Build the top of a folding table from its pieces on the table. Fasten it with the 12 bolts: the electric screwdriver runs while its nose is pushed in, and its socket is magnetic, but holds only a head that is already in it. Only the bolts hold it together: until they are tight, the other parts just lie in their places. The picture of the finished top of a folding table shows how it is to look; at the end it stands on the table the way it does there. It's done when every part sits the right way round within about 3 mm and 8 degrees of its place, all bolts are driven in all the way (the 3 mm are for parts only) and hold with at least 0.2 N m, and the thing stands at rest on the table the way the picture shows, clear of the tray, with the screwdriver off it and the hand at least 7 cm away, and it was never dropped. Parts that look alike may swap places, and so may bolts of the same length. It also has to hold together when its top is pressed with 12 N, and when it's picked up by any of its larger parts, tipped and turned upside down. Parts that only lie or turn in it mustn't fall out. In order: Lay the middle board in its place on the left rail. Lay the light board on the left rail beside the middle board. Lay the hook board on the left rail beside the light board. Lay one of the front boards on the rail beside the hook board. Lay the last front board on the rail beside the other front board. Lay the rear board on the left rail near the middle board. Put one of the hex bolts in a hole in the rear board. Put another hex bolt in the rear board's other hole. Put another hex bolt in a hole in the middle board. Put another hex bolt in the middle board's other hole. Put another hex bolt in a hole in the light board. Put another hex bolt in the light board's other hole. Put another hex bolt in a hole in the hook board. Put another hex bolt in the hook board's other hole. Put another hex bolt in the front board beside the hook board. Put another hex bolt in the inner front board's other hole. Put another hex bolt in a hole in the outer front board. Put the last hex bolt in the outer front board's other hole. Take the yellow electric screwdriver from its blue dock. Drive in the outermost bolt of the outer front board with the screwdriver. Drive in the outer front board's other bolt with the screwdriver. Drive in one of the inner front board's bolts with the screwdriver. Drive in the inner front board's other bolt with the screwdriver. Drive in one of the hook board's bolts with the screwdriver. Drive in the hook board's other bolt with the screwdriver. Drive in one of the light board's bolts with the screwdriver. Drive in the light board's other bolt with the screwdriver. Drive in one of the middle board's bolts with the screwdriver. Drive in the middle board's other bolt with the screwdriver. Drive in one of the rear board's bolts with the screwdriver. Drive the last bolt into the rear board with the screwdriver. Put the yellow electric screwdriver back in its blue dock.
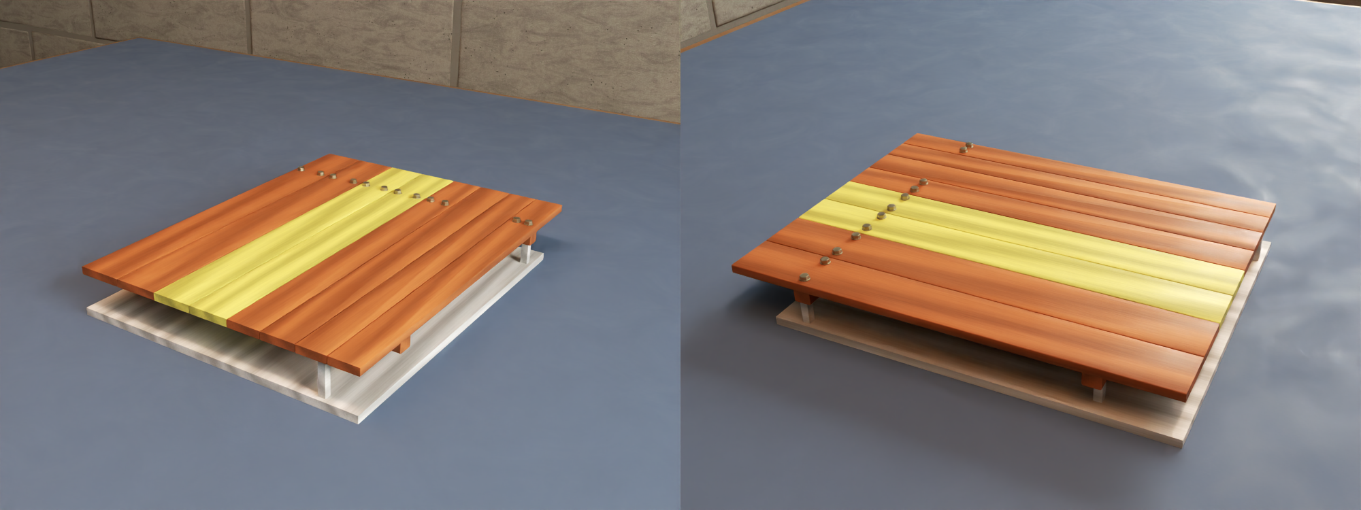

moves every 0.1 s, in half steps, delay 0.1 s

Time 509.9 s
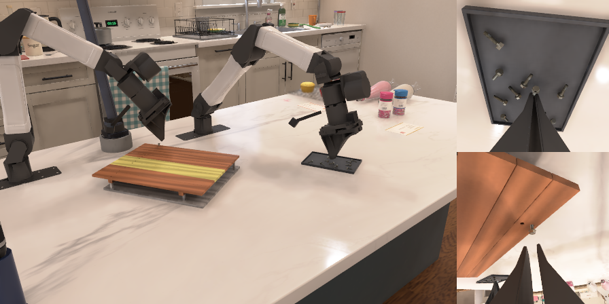C522 R452599518558581514465509593010 L569611502513598483554507584002

R599476481479490473500 L407476499483484541500
R605476478475490471500 L385478504482480553500
R610476474474492470500 L376476506481478558500
R610476471471494469500 L376470506483476560500
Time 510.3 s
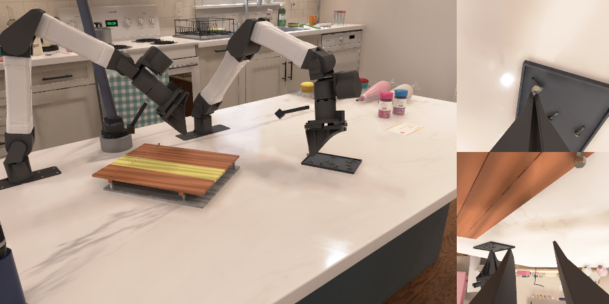C522 R471594514571570507463529588040 L550607501488595470539532586002

R607476468470496468500 L377460508486474560500
R603476467468496469500 L384450510488474560500
R598478466471498472500 L390440513488474563500
R593482467473500475500 L398436511488472563500
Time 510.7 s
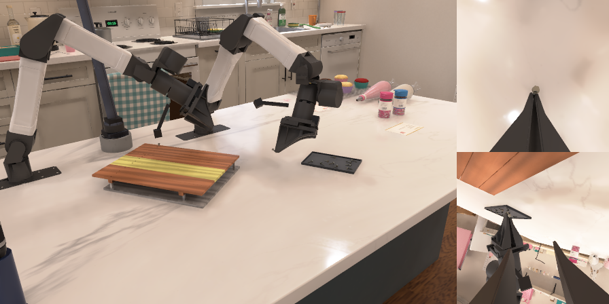C522 R491589509584554498468553579040 L528601502459580456507550586002

R577490473480502483500 L416440509491474558500
R558498482485502489500 L434446506495478549500
R536504490493500495500 L457458505496484535500
R520508496 L473470505497490521500
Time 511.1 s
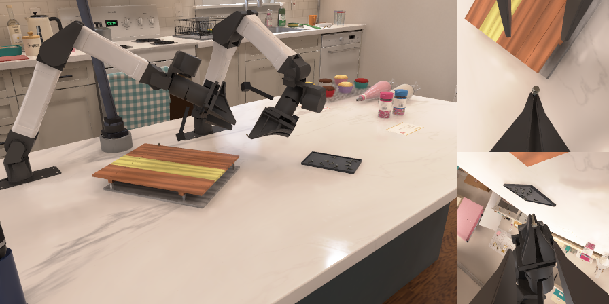C522 R504587505589545491474564572040 L513591503443561445477552582002

R511506498500498500500 L487482503498494510500
hold
hold
hold
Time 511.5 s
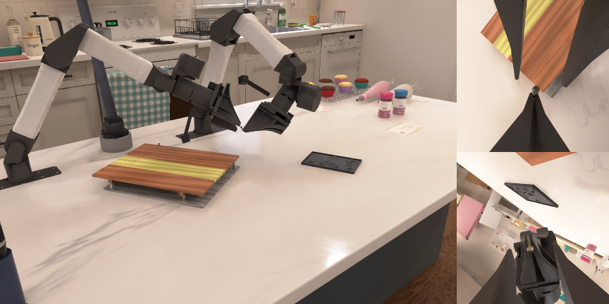C522 R506588505589545492474565571040 L510588503440555442469551580002

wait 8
R506502498
R507500496499502498500
R510498494497502497500
R513500491497502497500
R514500498497500497500
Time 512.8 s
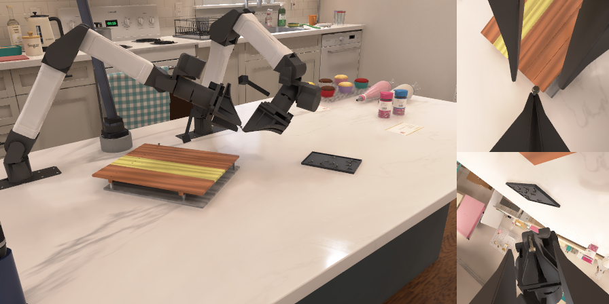C522 R507588504589544491475566571040 L510588503440555442469551580002

R513498500497500497500
R510498499
hold
hold
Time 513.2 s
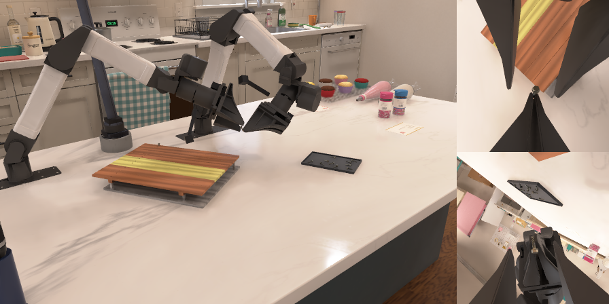C522 R509588505590543491476567570040 L510588503440555442469551580002

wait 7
R503500497
R502498499
R502498499500500500460
hold
hold
hold
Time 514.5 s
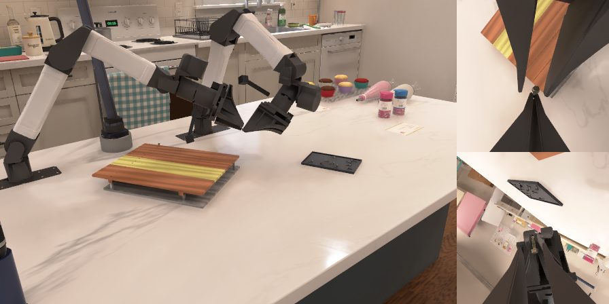C522 R509587504590543491476566571009 L510588503440555442469551580002

hold
R503494497500502497500
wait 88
L498498504501500502514
L498498504501500502510
hold
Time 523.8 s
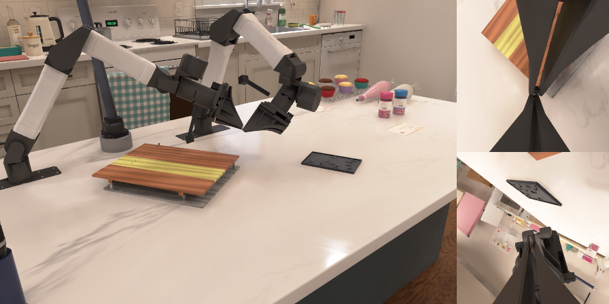C522 R509588505590543491475566571006 L510588503440554441468551580002

hold
R500494500499500498500
R494490505499498498500 L505500506
R484490506500496503500 L512502508500502497500
R468494509498490510500 L522506510501508489500
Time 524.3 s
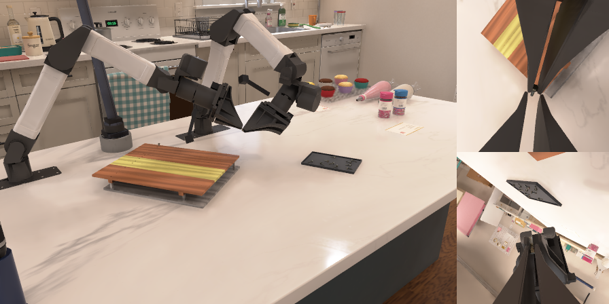C522 R508587505590543492474567570006 L510588504440554442468551580012

R452500512499482520500 L532514509500514479500
R435512514498474531500 L545528506500522466500
R416522519500468540500 L555542500501530455504
R398530519502464548500 L570552495501534446500
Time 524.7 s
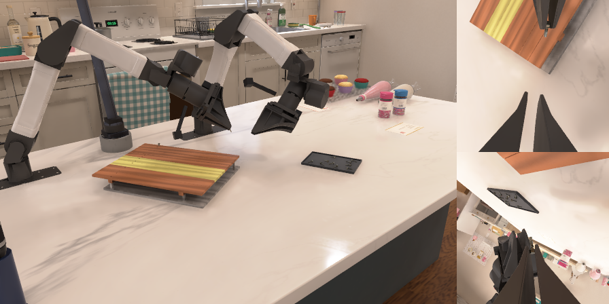C522 R496590508580560505451560563006 L519592505445567450492556583014

R388528520506464550500 L579558490500536442500
R385522520509464547500 L586558489502540441497
R385512520511468543500 L590552488503540442500
R382504522512470542500 L599548489504540441500
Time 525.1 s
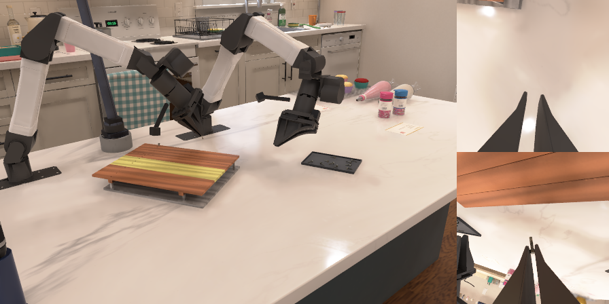C522 R474595512552581525421536549006 L535603504464586463535549580013

R385498523515474539500 L602542489507538441500
R388496520517478538500 L607536487510538441500
R398498516515482532500 L603528485511536446500
R421502513512486524500 L593518486511530451500
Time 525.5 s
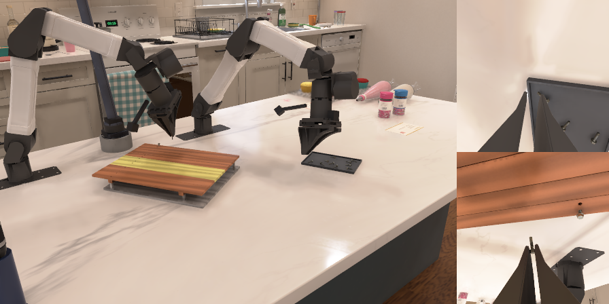C522 R455596515527588539408512539006 L552609502488596474566527570013

R447506512512492516500 L579510487509524461500
R472512508506496510500 L557506490506516474500
R490514503 L536506493504510483500
R497510500 L520504493
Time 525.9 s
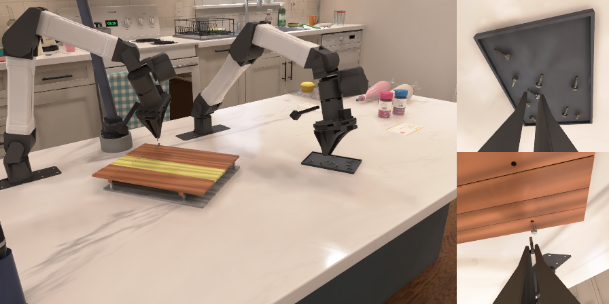C522 R446598517516588544406500534006 L566610501508598481580506560013

hold
hold
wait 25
R498506501 L502512499
R500510503501500502500 L500514500
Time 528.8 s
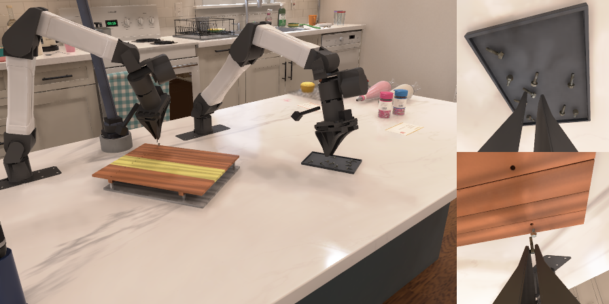C522 R446598517516588544406500534006 L567610500509598480580505560013

R500514500 L497522500501504502500
R499516498501502504500 L494528500
R496518501 L497526500
R496518501 L497524500501502502500
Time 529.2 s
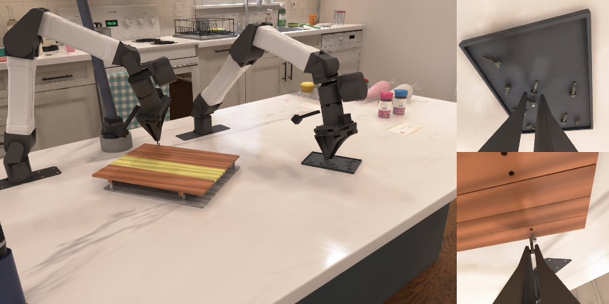C522 R445600517515588544406499534006 L567613501508598480581505559013

R497514500 L497520500
L497516500
R500504500501500502500
L497516500
R501502502500498503500
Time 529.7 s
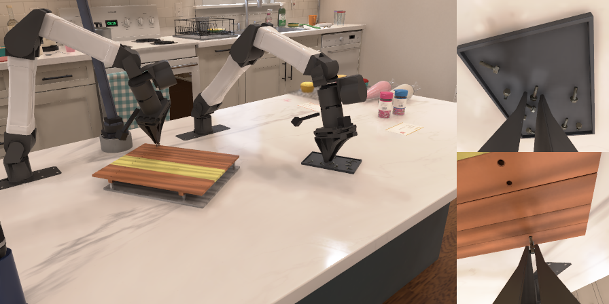C522 R445602517515588545406498534006 L567614501508598480581505559013

R502502506498498501500 L497516500
R503500503499500498500
R498498501500500497500
R496498498
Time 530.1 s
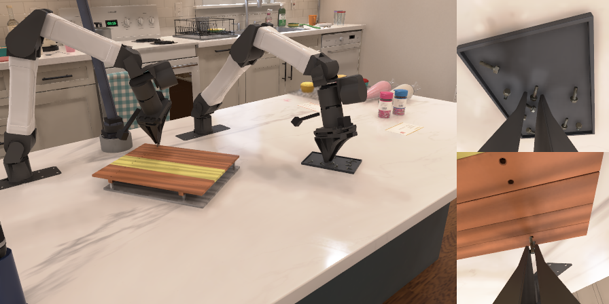C522 R445602518515589544406499534006 L567614501508598480581505559013

R493498498502500499500
R496500498501500502500
R499502498
R501502502
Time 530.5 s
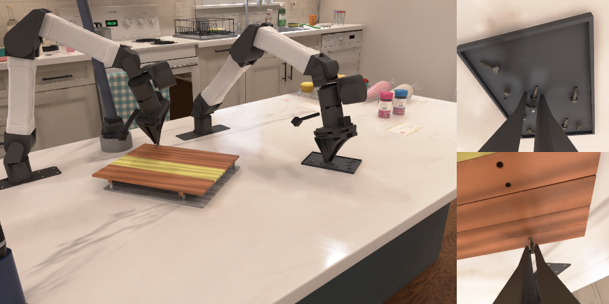C522 R445602517515588545406498534006 L567614501508598480581505559013

R504502505500500500500
R504500502506500498500
R503496497513502494500
R502498499518500490500
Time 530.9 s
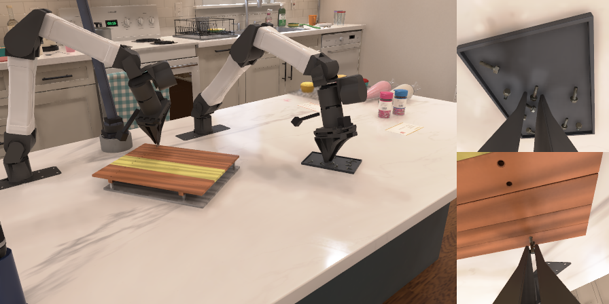C522 R445602517515587547406498534006 L567614501508598480581505559013

R500498497519500489500
R502496499519500489500
R502496499519502489500
R500504497513502494500
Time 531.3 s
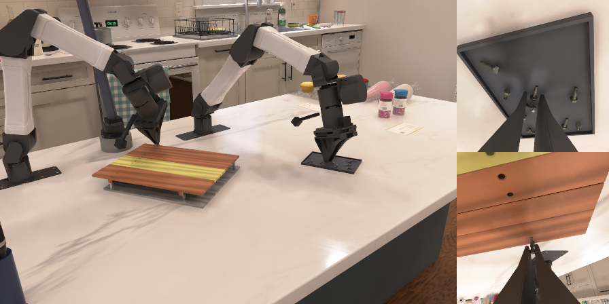C522 R445602517521579557406500535006 L567614501508598480581505559013

R497510497507500499500
R499510498
hold
hold
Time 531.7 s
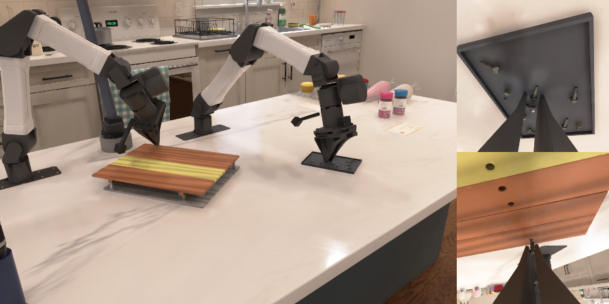C522 R445603517522576561406500535006 L567614501508598480581505559013

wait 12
L497514500
R499508498 L497510500
R499510498 L496508501501500502497
R499510496
R497510497 L496508501
L496506501501500502497
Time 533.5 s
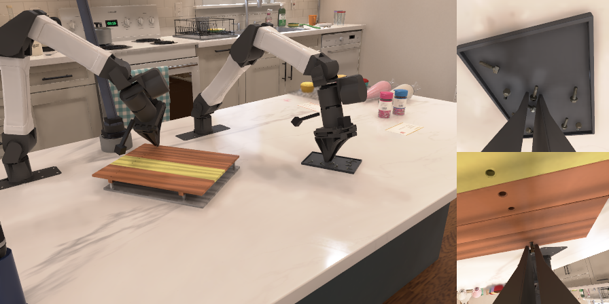C522 R445604517522576561406500535006 L567614501509598480581505559010

hold
hold
hold
L496506501
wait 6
R499502498 L497500500
R500498500500500500514 L499490498500500500500
R502496499502500499504 L500482503
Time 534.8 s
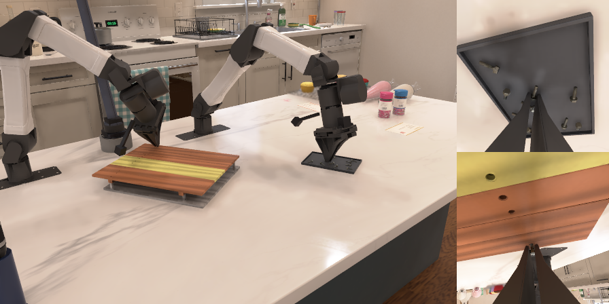C522 R445604517522576561406500535006 L567614501508598481581505559006

L498478510
L496476514499498498500
L494476518497498497500
L491486526497498497500
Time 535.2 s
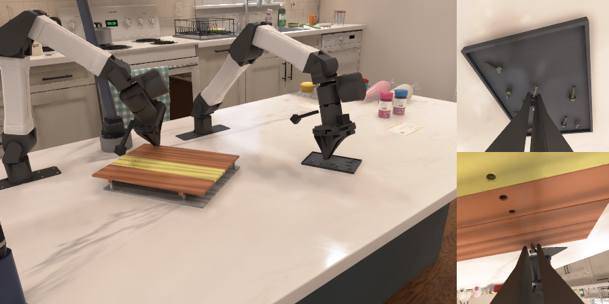C522 R445604517523576561406500535010 L566612502508598481580505559006

L488500532
L487510527
L489516518
L494514508498500501500
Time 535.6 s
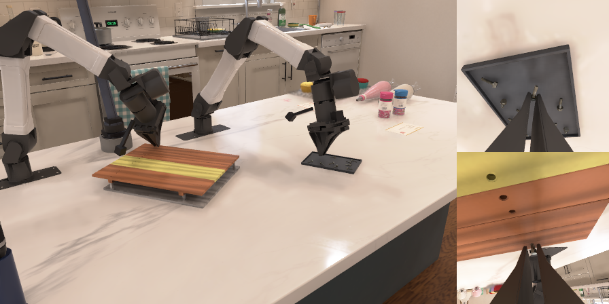C522 R445604517523576561406500535010 L564612508510597480580504560006

L497512503498500501500
L498508501
L497506503501500502500
L498508504
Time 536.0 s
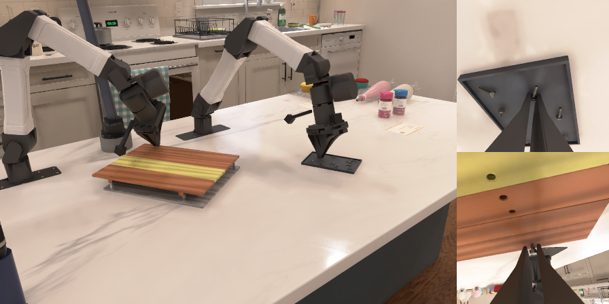C522 R445604517523576561406500535010 L563614508509598480580505560006

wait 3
L498506501
L498502501500500500500
L501498502500500500507
hold
L501498502
hold
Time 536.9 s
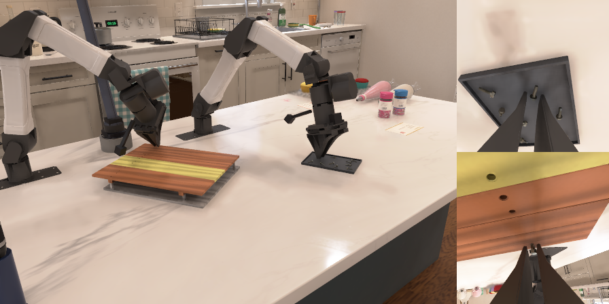C522 R445604517523576561406500535010 L563614508509598480580505560013

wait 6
L501494502
L501488502
L498488501504500502500
L496490501510500505500
L495490507512500508500
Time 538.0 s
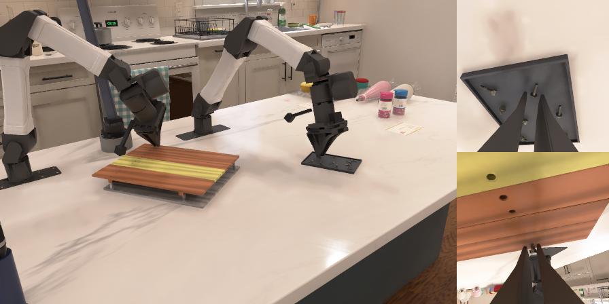C522 R445604517523576561406500535010 L562613509508598482580505560013

L492490509516500510500
L489492512518500511500
L492496509515500508503
L495498510511500506500
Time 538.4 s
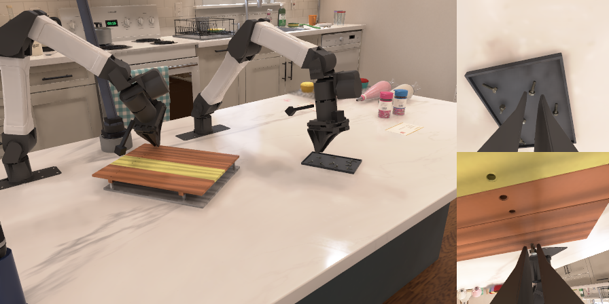C522 R445604517523576561406500535010 L561610510502600491579504561013

L498500504507500505497
L499502498504500502500
hold
hold
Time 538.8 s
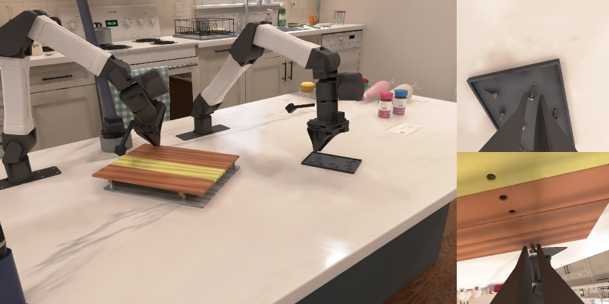C522 R445604517523576561406500535010 L561609511499600496579504561012

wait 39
L498510501
L498516501501502502500
L496520498
L496524498501504502500
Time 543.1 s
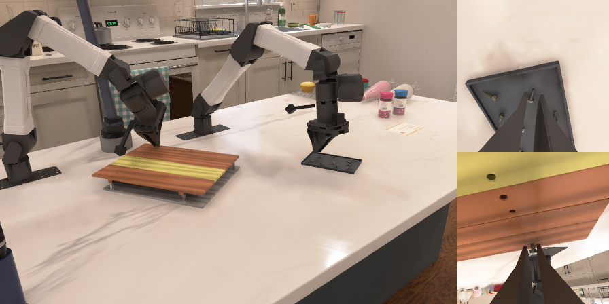C522 R445604517523576561406500535010 L561610511499600495580504560012

L498526501
L497526500
L498524501501500504500
L498518501
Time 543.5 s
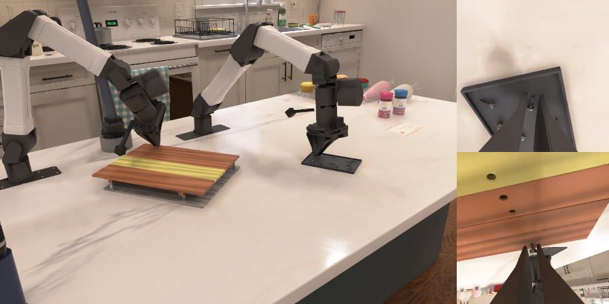C522 R445604517523576561406500535010 L561613511499600495580504560012

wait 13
L499510498
L500508500501500502497
L499506498
hold
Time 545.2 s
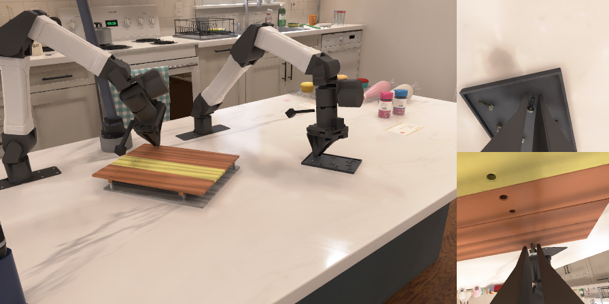C522 R445604517523576561406500535010 L561613511499600496580503560008

L500508500498500501497
hold
hold
L497508500501500502497
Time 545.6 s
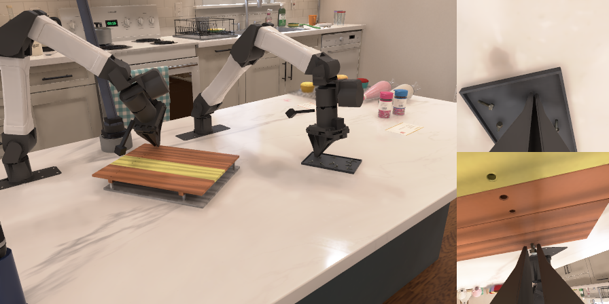C522 R445604517523576561406500535010 L561613511499600495580504560002

hold
hold
L498506501501500502507
hold
hold
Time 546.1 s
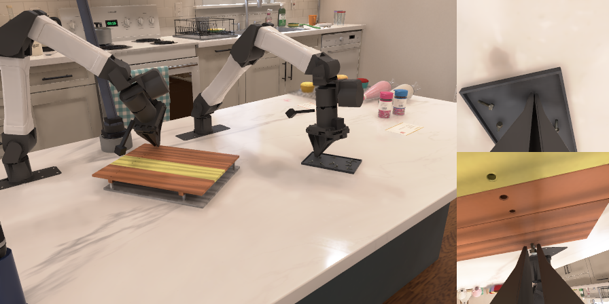C522 R445604517523576561406500535010 L561613511499600496580503560002

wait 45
R500500500500500500500 L498508501
R500504500498500501500 L496512501
R500506497 L494512500500502503500
hold
R502498499 L494506500
R503486500502500499500 L496494498501500502500
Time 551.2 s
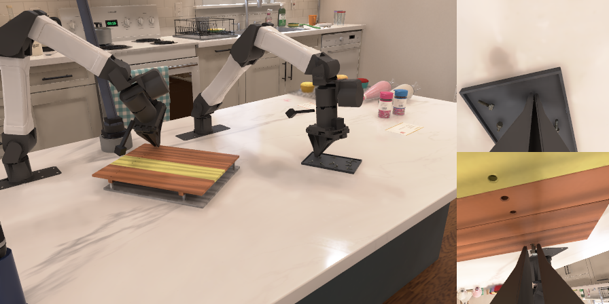C522 R445604517523576561406500535010 L561613511499600495580504560002

R509472498502500496500 L493480495498502501500
R517458501505500493500 L493466492494504500500
R533444501508500491500 L488456489490506498500
R551434498512500487500 L481450484483510496500
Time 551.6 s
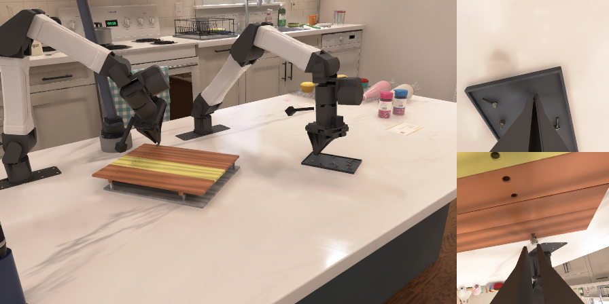C522 R446600517523575562406501535010 L560611511498600495581505559002

R567432495515500484540 L463442482473518497500
R577440494517500483540 L439436481463528500500
R584454491518500484540 L418436484456536501500
R595464484520498483525 L403442491453540498500
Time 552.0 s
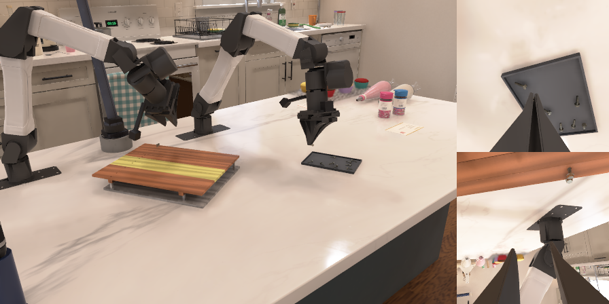C522 R459587517531566569407508535045 L554600508499597478587512547002

R604474474521498482500 L392450500452542496500
R608482466521498479500 L386456506452542494500
R602490462520498480500 L386466508452542494500
R589498466517498483500 L385476514452542491500
